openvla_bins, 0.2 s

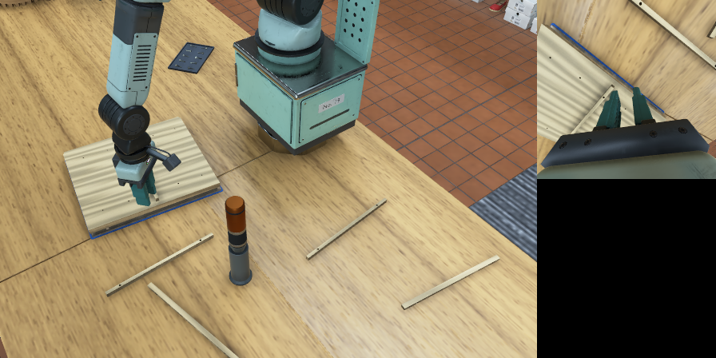R -266 33 1117, 1 68 73, -21 71 -67, 24. Camera 912, -1 -69 -73

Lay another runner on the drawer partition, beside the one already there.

136 147 114 126 100 98 66
